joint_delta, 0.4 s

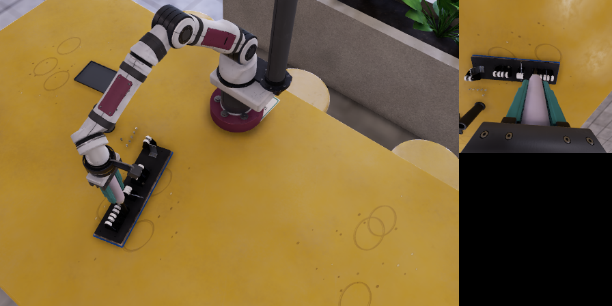R joints 2 40 80 -20 70 52, 473 -18 905, 0 -1 -100, 96 28 0, 29. Camera 673 495 1875, -41 -32 -85, -62 79 0

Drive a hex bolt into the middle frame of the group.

R500482477484555480471
